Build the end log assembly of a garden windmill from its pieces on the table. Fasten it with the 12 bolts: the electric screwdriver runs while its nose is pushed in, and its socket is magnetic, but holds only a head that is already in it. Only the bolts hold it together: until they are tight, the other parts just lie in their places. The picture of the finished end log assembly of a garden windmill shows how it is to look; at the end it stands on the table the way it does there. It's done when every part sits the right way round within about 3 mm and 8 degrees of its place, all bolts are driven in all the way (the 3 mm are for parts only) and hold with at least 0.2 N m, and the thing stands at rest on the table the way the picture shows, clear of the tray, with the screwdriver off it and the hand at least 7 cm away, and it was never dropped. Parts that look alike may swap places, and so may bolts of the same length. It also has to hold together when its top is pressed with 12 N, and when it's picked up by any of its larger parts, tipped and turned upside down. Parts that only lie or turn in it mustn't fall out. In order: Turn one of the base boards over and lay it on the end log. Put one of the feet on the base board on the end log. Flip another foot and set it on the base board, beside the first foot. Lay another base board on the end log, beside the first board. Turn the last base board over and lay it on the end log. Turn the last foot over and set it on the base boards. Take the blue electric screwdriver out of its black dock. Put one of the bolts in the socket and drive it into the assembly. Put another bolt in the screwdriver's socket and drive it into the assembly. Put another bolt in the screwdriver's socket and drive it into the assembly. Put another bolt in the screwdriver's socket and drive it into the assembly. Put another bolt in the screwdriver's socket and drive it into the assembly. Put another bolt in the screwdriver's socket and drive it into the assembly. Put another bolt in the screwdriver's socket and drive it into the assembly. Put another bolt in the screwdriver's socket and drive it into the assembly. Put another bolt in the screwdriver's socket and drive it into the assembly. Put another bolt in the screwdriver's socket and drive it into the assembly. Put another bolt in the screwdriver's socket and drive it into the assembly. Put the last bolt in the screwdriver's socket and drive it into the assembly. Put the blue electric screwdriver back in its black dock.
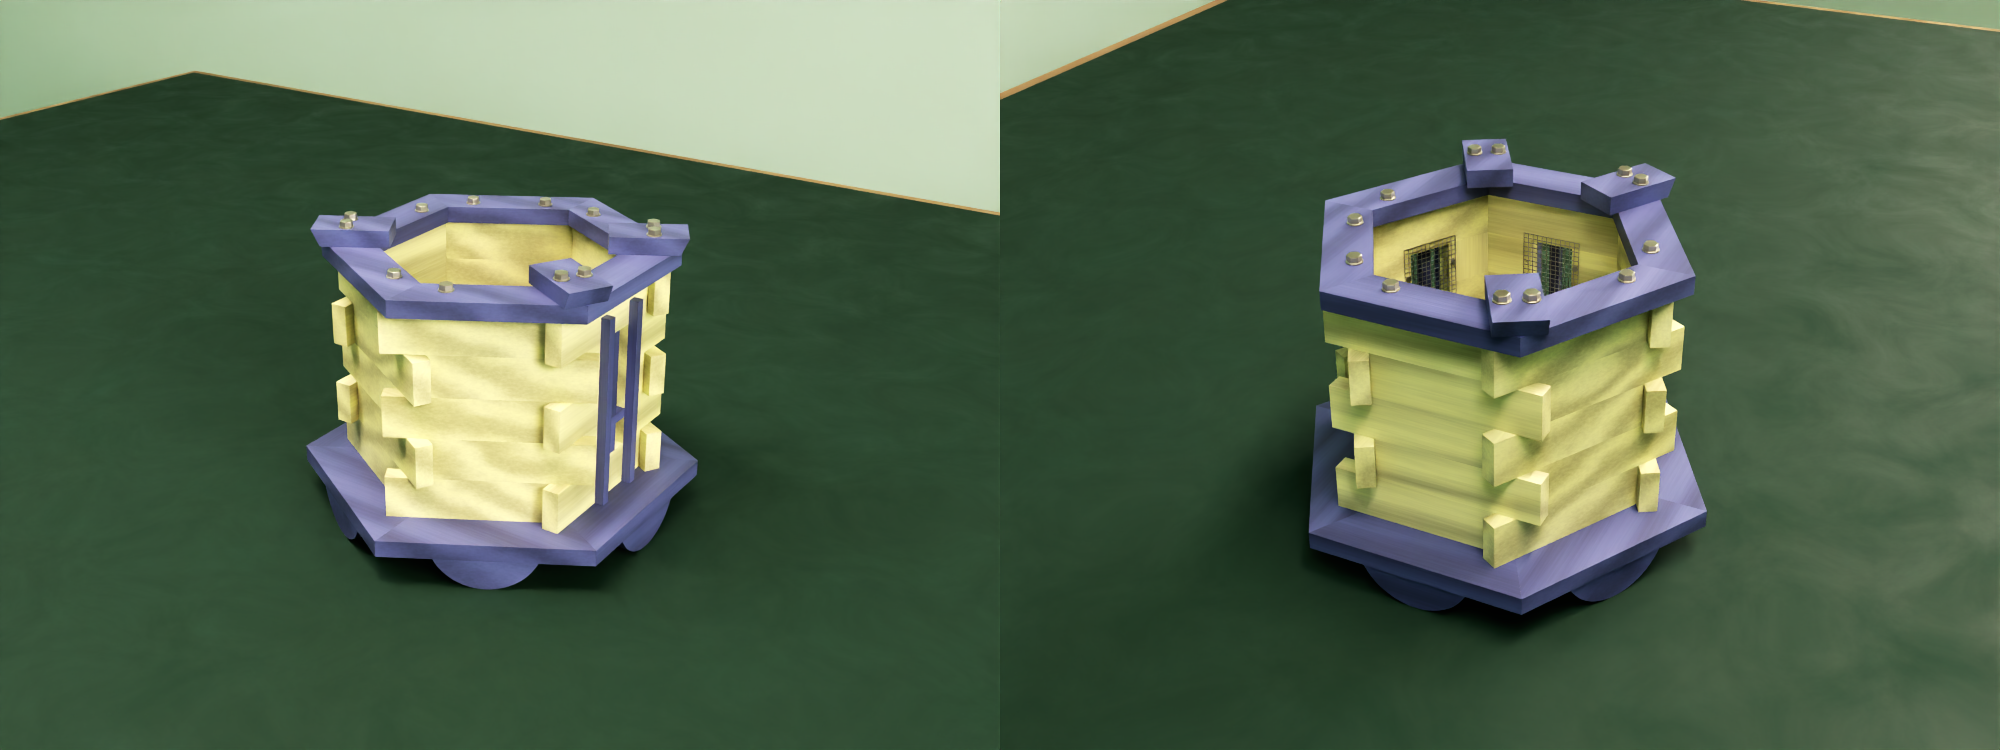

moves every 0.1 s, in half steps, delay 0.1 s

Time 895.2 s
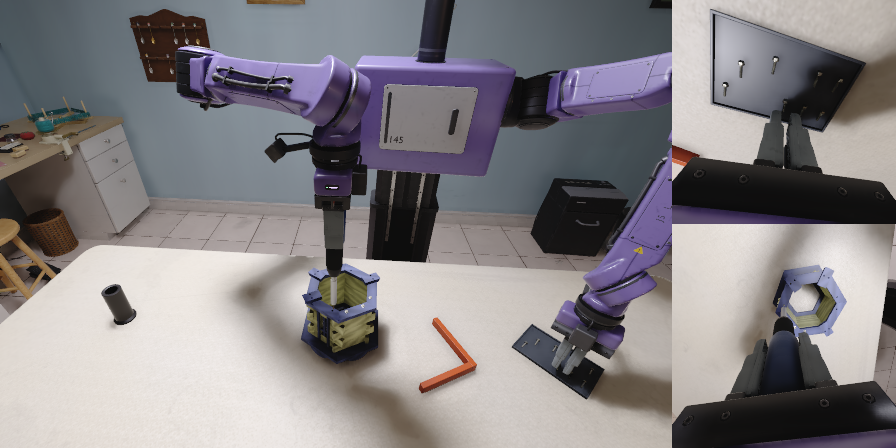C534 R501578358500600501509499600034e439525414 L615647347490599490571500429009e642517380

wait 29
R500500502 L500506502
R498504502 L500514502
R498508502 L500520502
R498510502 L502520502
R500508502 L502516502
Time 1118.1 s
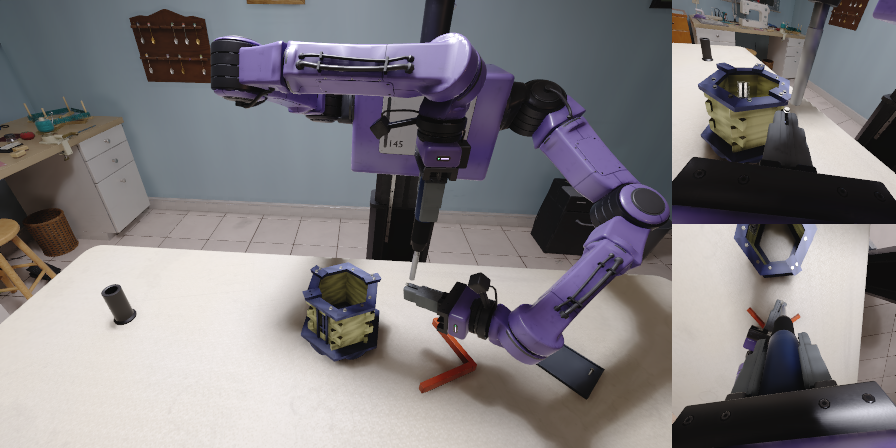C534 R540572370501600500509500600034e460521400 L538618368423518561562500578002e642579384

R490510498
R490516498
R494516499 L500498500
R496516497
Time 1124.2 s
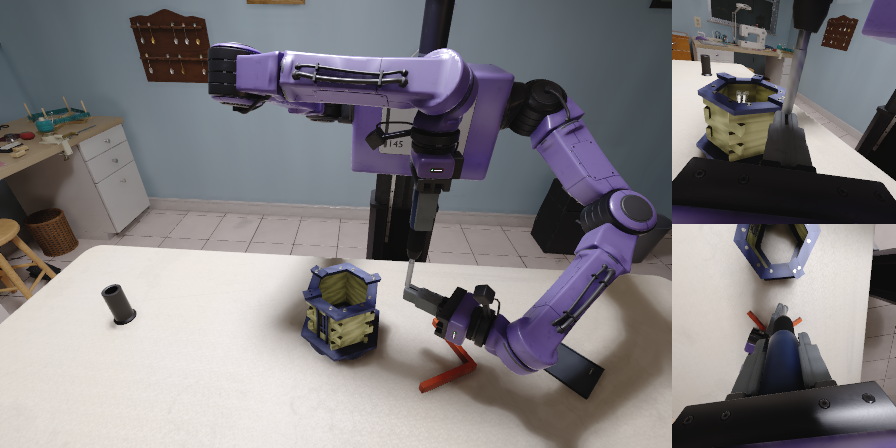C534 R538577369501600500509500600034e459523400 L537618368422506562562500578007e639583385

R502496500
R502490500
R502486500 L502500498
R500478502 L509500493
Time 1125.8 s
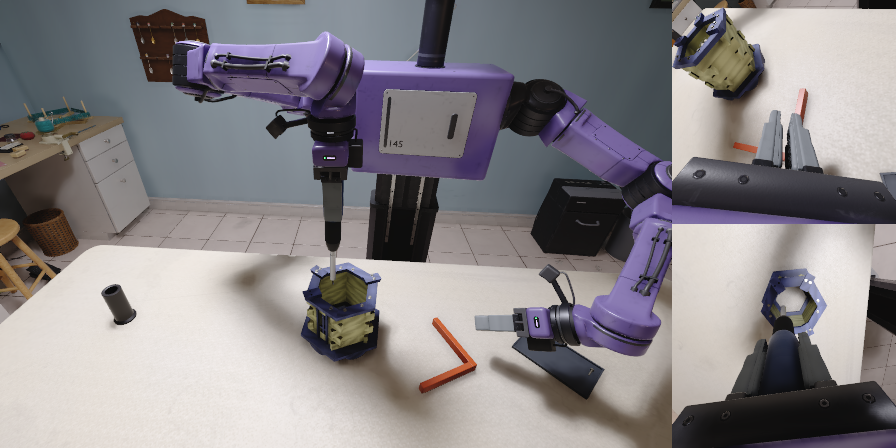C534 R498572369502600500509500600034e434524422 L576631357433560544575558534011e662572395

R453514503 L622544470422546482496e548472544
R476514500 L624540472424550478500
R490510498 L624538472429554477500
R498506500 L624532472431556473500
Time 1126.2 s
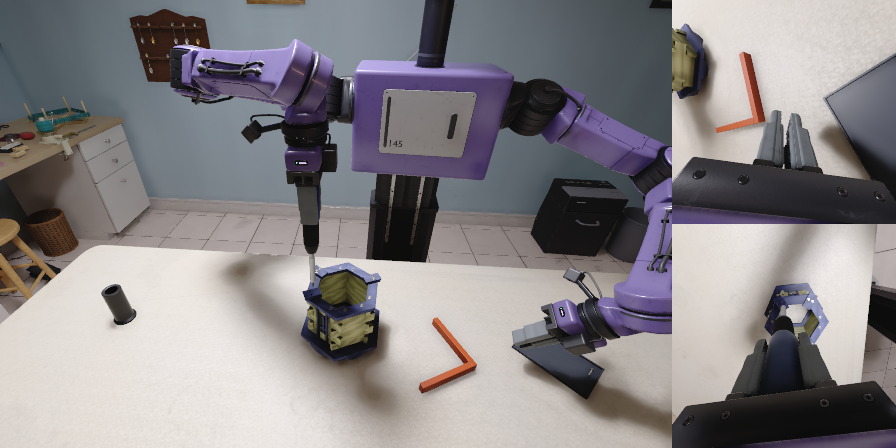C534 R490575370501600500509500600034e430527429 L596637353450582527583554486009e671567401

L622532472436558470500
L620532472440560467500e530478541
L613530473447558464503
L601528475455552465503
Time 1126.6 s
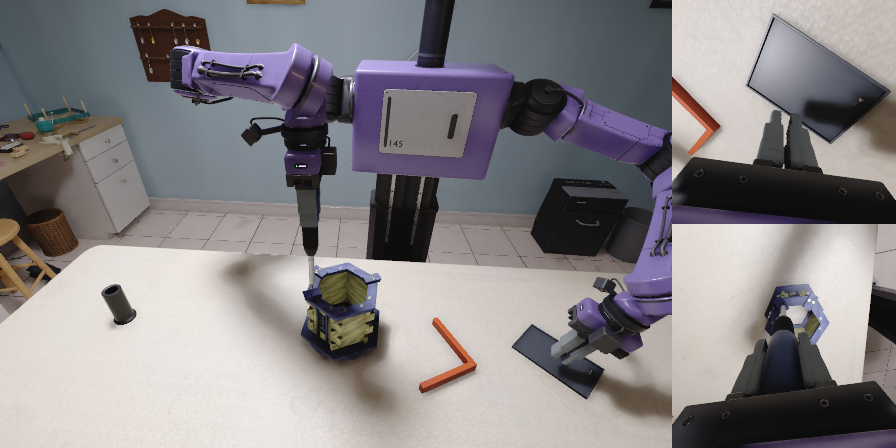C534 R490576370501600500509500600034e430527429 L616643349471595507578528443009e677562408

L582522478464544470497
L557518484475532478500
L536510491486520486500
hold
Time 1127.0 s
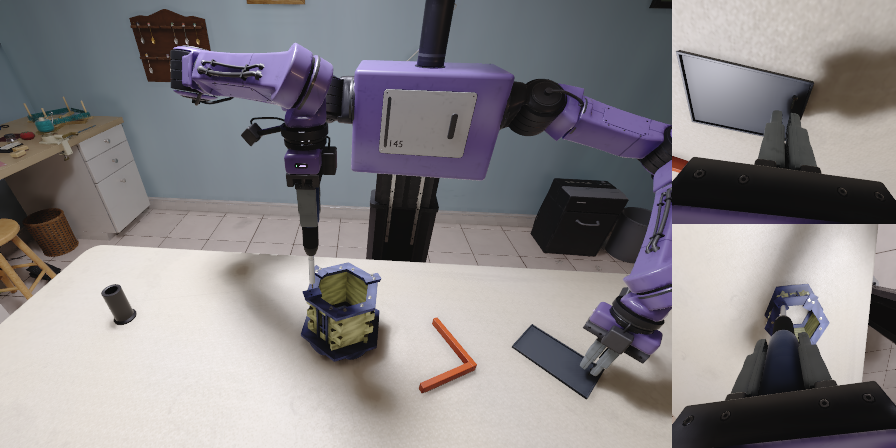C534 R490576370501600500509500600034e430527429 L629646346487599493563502423008e680560413

hold
L502500500
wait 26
L500500500
R498500500 L500504500
R496502501 L498510502
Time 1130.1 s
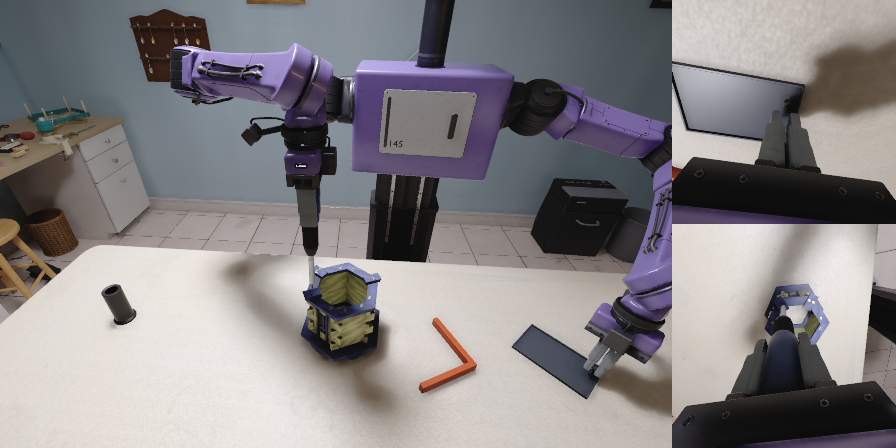C534 R490576370501600500509500600034e430527429 L630647345489599491562500421008e680559413

R494506501 L500518502
R493508503 L499522504
R496508501 L500520502
R498508500 L498518502
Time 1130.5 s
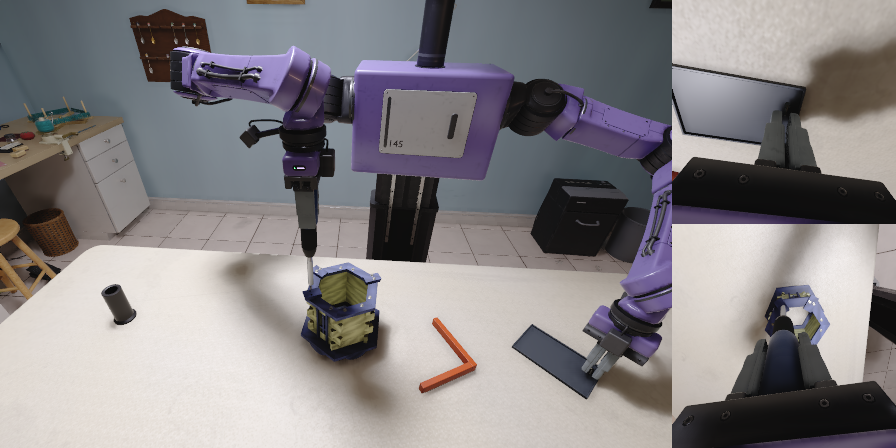C534 R489577370501600500509500600034e429527429 L630649345489599491562500421008e679560413

R500506500 L498512500
R500504500
R500502500
hold
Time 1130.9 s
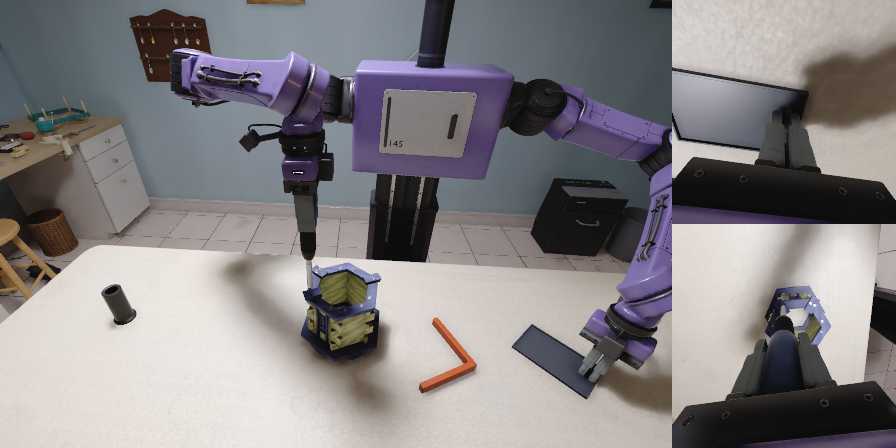C534 R489578370501600500509500600034e429528429 L630652346489599491562500421008e679561412

hold
R502498500
L502500500
hold
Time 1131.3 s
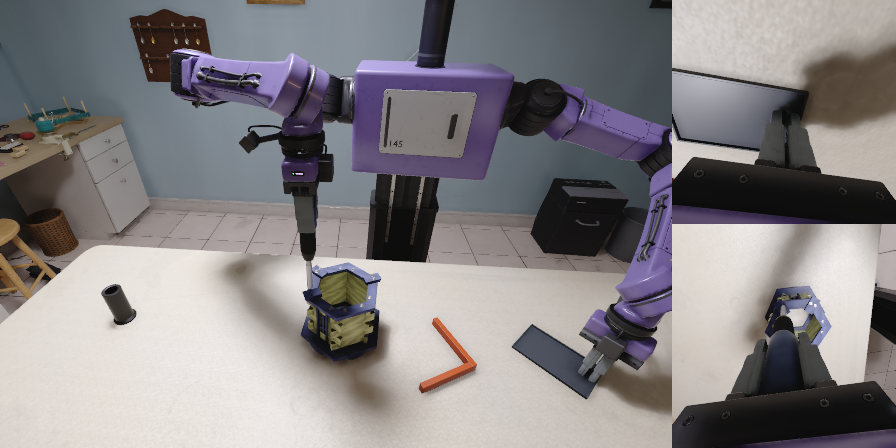C534 R489578370501600500509500600034e429528429 L630652346489599491562500421008e679561412

hold
hold
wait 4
L500500500500500500497
hold
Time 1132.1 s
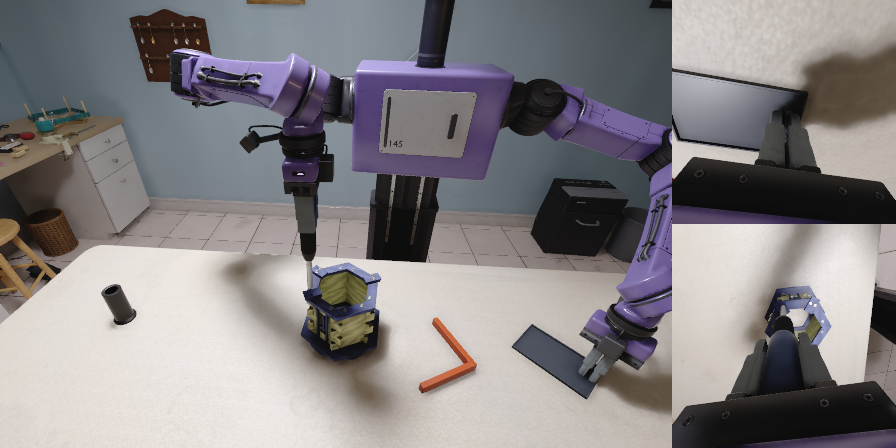C534 R489578370501600500509500600034e429528429 L630652346489599491562500421008e679561412

hold
hold
hold
hold
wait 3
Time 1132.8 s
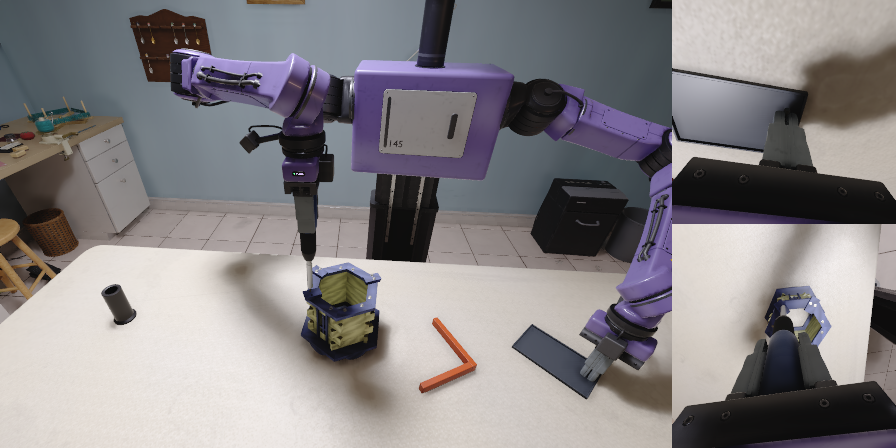C534 R489578370501600500509500600034e429528429 L630652345489599491562500421002e679561412

L500500502500500500497
hold
L500498500
L500490500500500500505
L500480500
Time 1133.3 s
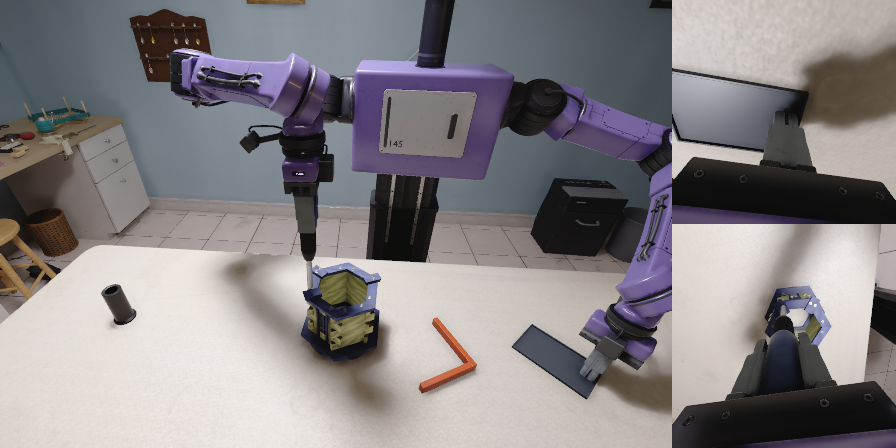C534 R489578370501600500509500600034e429528429 L630652346489599491562500421002e679561412

L502472502
L502470502
hold
hold
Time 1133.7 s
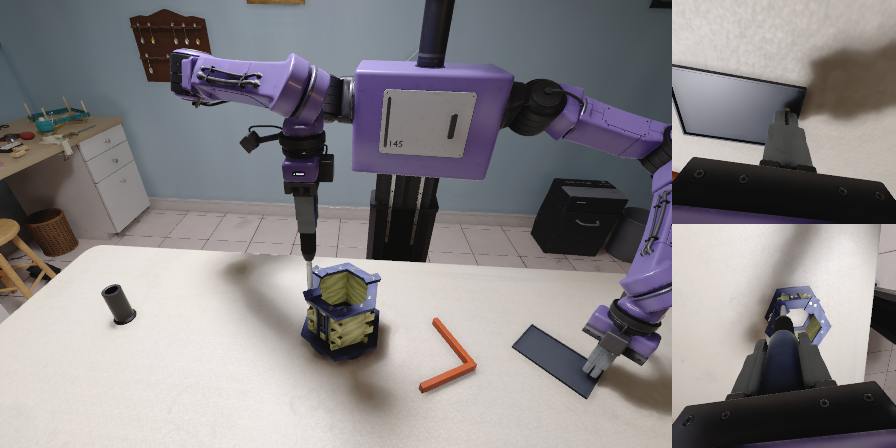C534 R489578370501600500509500600034e429528429 L630648346489599491562500421002e680560413

hold
hold
hold
L500498500
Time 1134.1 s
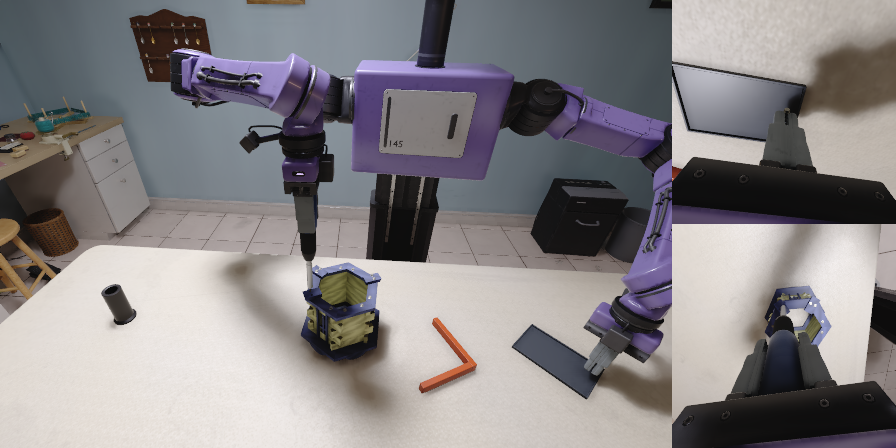C534 R489578370501600500509500600034e429528429 L630647346489599491562500421002e680559413

hold
hold
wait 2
R500500500
R500502500
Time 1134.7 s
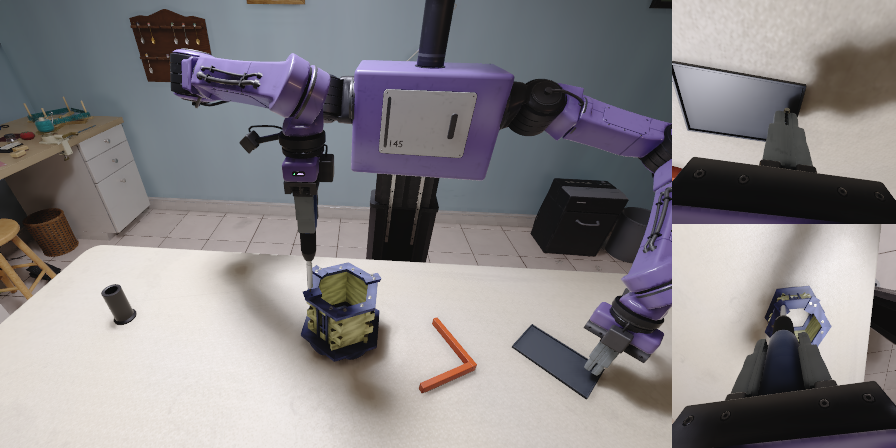C534 R489578370501600500509500600034e429528429 L630647346489599491562500421002e680559413

R500506502
R500508502
R500510502
R500508500
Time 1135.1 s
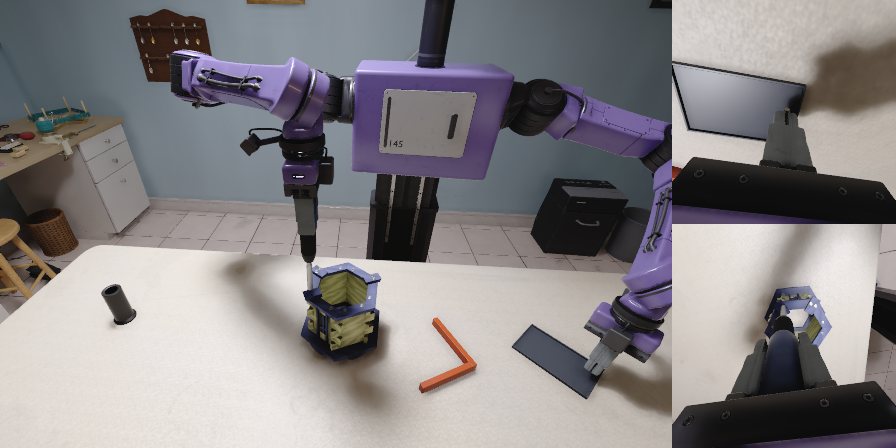C534 R489580370501600500509500600034e429529429 L630647346489599491562500421002e680559413

R502506500
R500508500
hold
hold
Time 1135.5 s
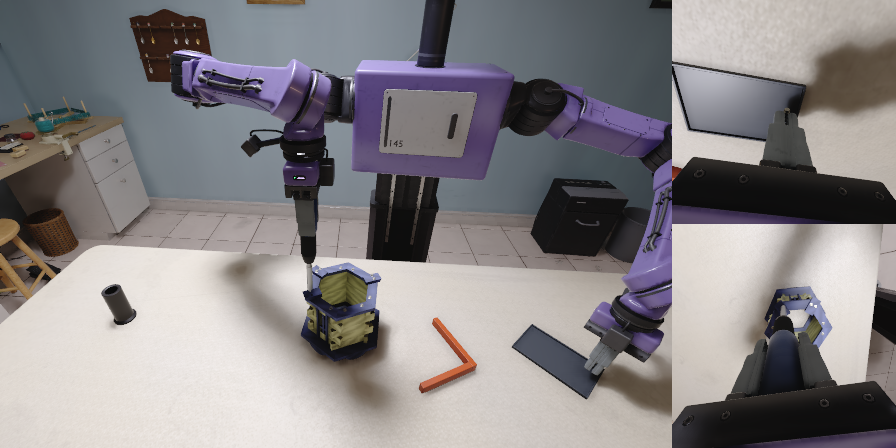C534 R489580370501600500509500600034e429529429 L630647346489599491562500421002e680559413

R500506500
hold
R500508500
hold
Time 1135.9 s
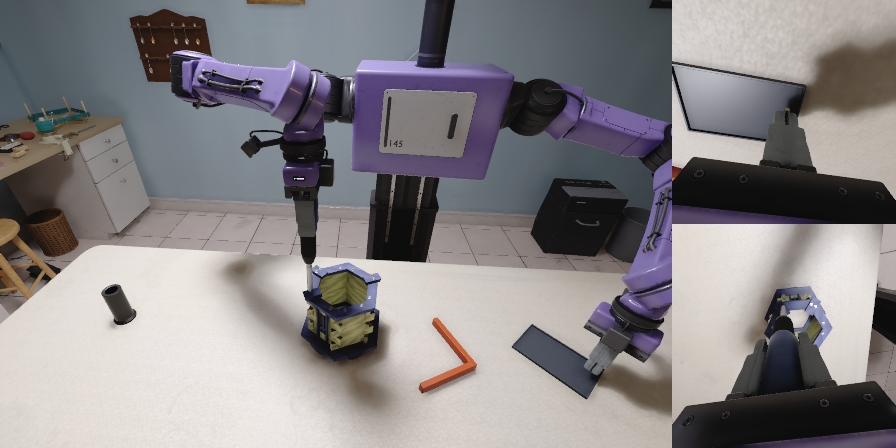C534 R489581370501600500509500600034e429529429 L630647346489599491562500421002e680559413

hold
hold
hold
hold
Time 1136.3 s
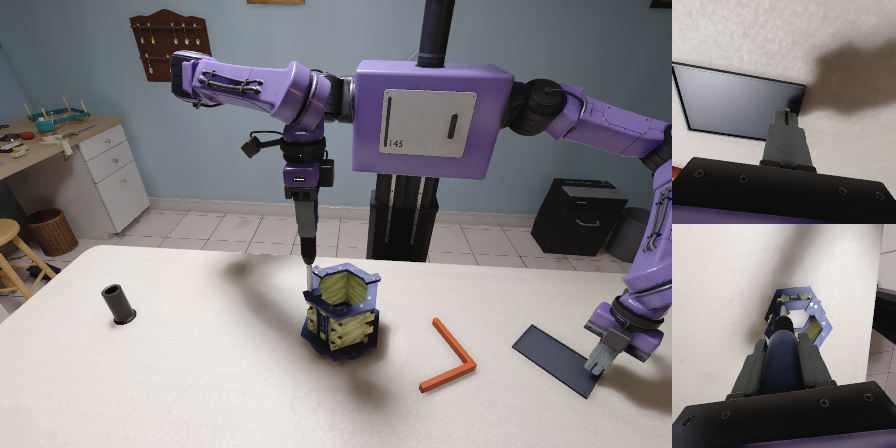C534 R489581370501600500509500600034e429529429 L630647346489599491562500421002e680559413

R500504500
hold
hold
hold
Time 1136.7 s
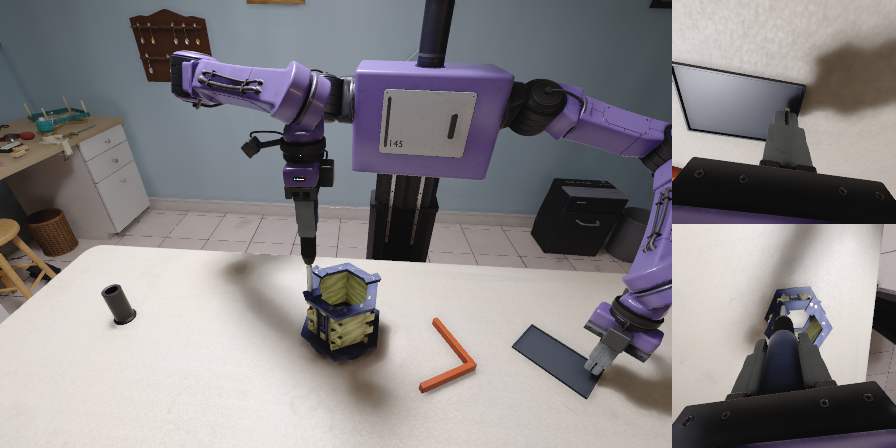C534 R489581370501600500509500600034e429529429 L630647346489599491562500421002e680559413

hold
L494496501502496502500
L483488506503492505500
L462474510508482511500
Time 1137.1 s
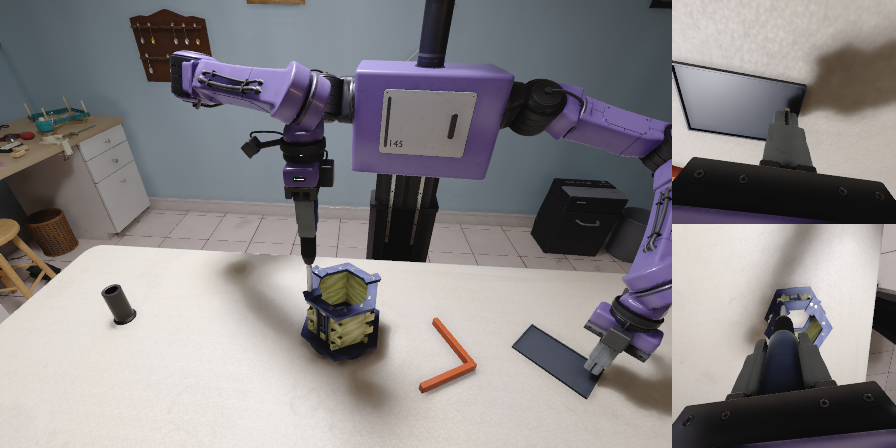C534 R489581370501600500509500600034e429529429 L630646346489599492562501422002e680559413

L438456519513470518500
L415442524520460525500e497502495
L401436527526452528500
L390436530532450531500
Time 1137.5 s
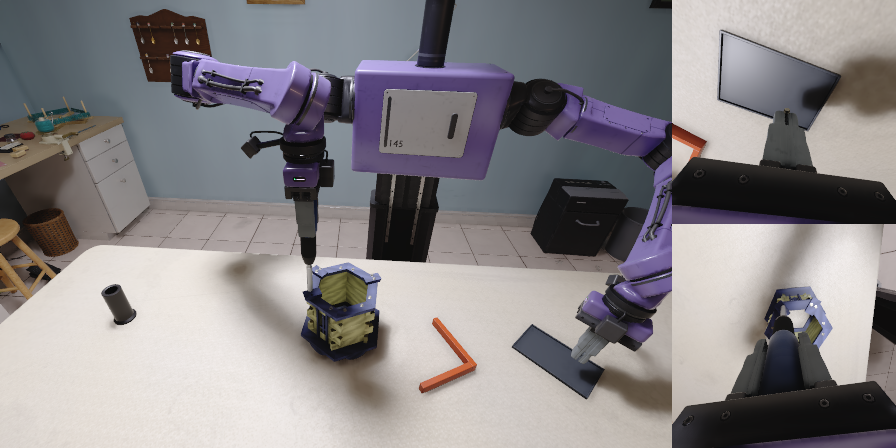C534 R489581370501600500509500600034e429529429 L620639349479598496574513434002e680558413

R500506500 L389438528534448529500
L387438525538448530500
L385438525540448528500
L383440527542448527500e479516468
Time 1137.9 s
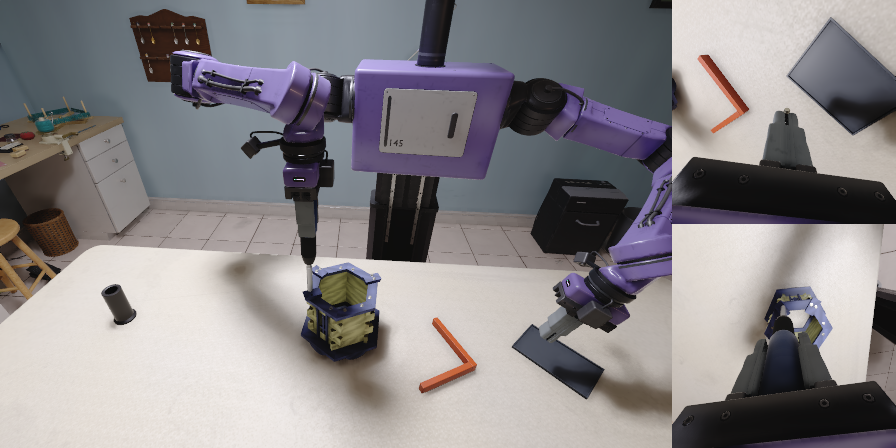C534 R489581370501600500509500600034e429529429 L602629353463593506586537464002e678559410

R500506498 L385444527545450525500
L385448527549452524500
L387450523551452524500
L385452523555452523500e467522463
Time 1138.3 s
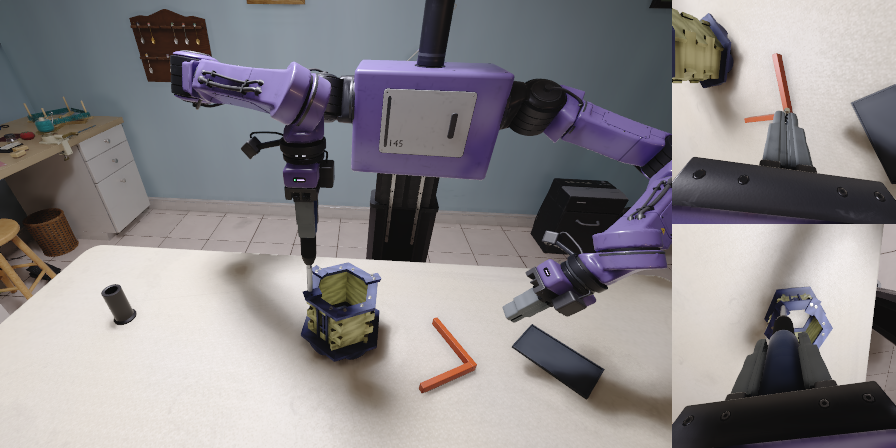C534 R489581370501600500509500600034e429529429 L583619357447583516585553500002e674562404

L383454527558452521500
L376460530562454520500
R500504500 L372466529566458518500e450534458
L370474527570460519500
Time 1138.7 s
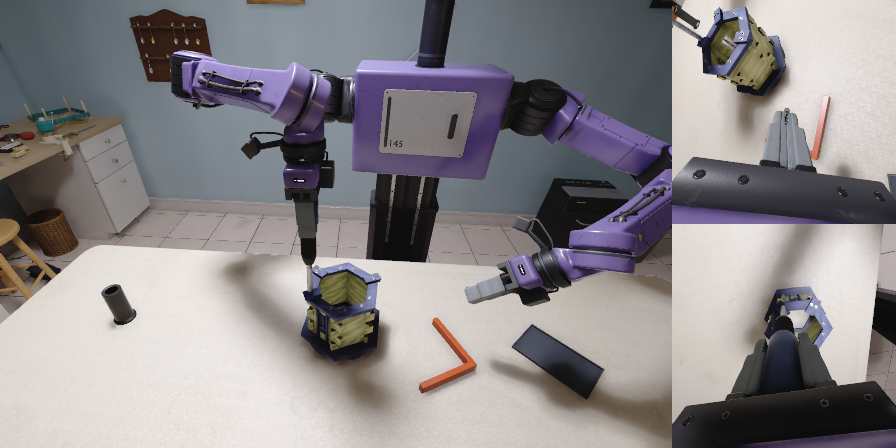C534 R489581370501600500509500600034e429529429 L563612361433569526573556541002e669565398

L371482525572462517500e435548462
L372488527573466515500
L376494532573470511500
R502506502 L382498533571474511500e429550475
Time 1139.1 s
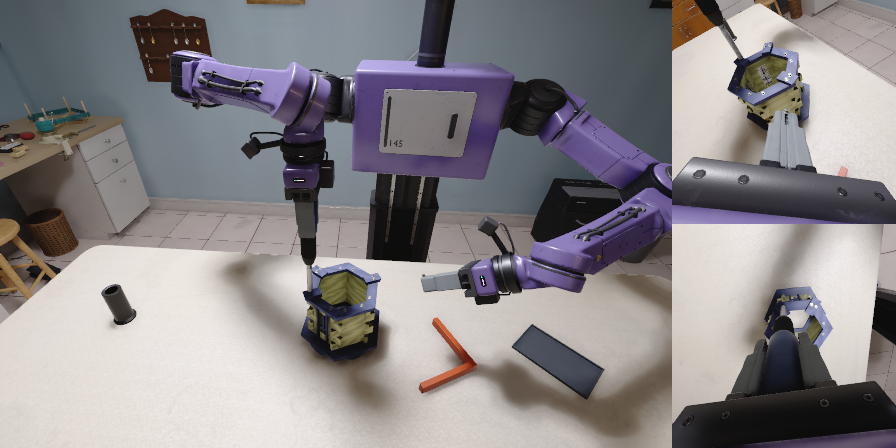C534 R489581370501600500509500600034e429529429 L542609365421550535556537574002e658572391

L388502530568478508500
R502506500 L403510524558482507500e432552492
L425518517544488505500
L450530513530492505500
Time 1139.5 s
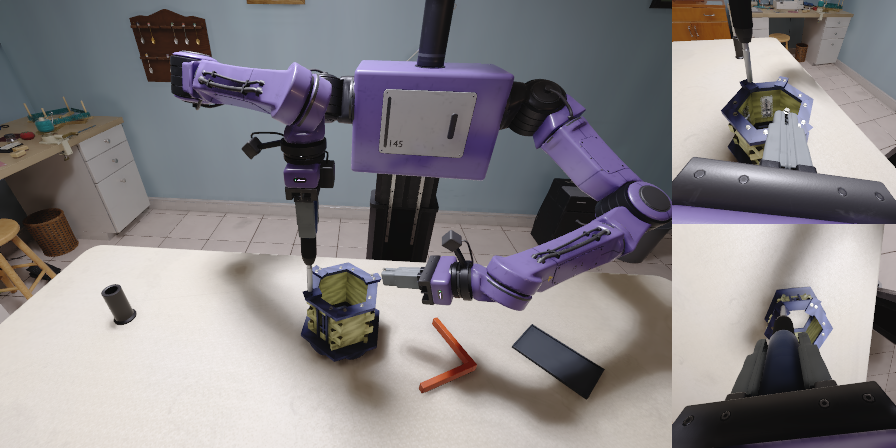C534 R489581370501600500509500600034e429529429 L524610370414531541545508589002e646580386

L473536504
L488536502506496501500
L496530499
R500506498 L498522502
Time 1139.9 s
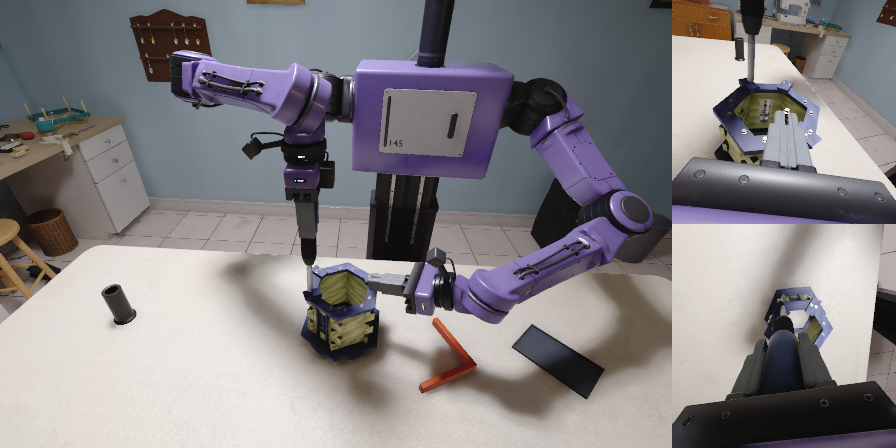C534 R489581370500600500509500600034e429529429 L519615371413526541543500590002e640585387

R500508500 L500514500
L500508500
R500510500
hold
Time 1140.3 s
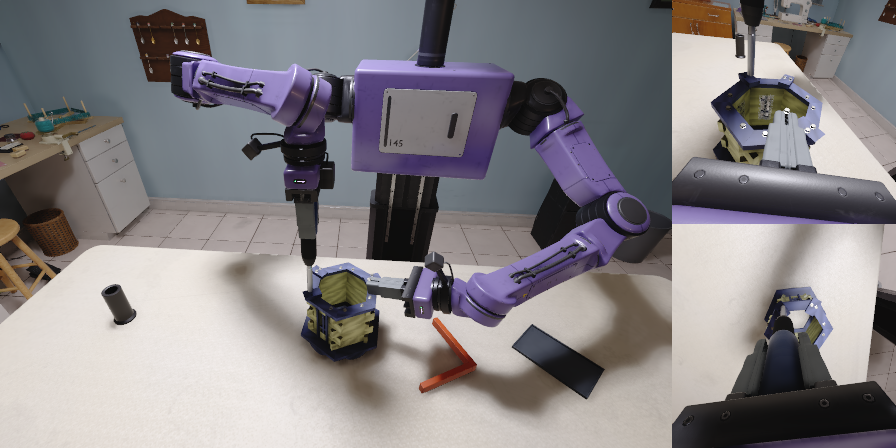C534 R489582370501600500509500600034e429529429 L519618371412526541542500591002e639586387

R500510498
hold
R500510498
hold
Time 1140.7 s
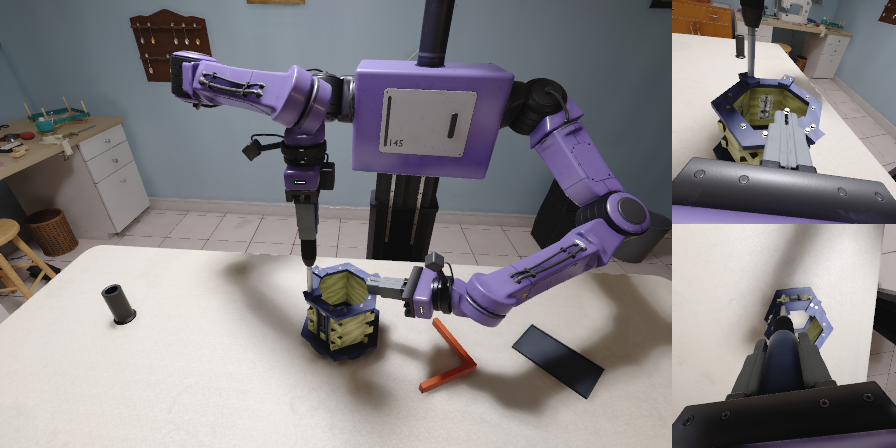C534 R489582370501600500509500600034e429529429 L519618371412526541542500591002e639586387

hold
R500508500
hold
hold
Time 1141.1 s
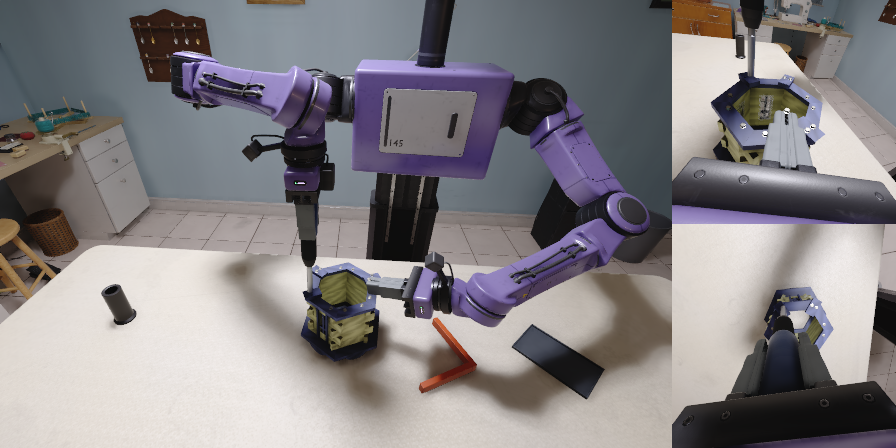C534 R489582370501600500509500600034e429529429 L519618371412526541542500591002e639586387

hold
hold
hold
hold
